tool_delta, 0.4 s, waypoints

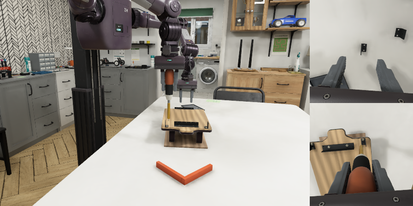R 56 155 847, 0 100 -1, -100 0 10, 34. L 183 304 1258, 0 100 0, -100 0 2, 50. Base. Camera 395, 0 25 97, 100 -1 0

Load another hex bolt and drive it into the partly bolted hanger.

R501505514500500500466 L500500500 B500500500
